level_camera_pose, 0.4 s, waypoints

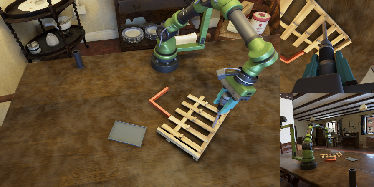R 273 557 430, -30 95 -9, 29 0 -96, 34. Camera 1508, -3 74 67, 100 4 0
R568639358470595491529500404034

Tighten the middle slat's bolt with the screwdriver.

R570643357471595490531500405000
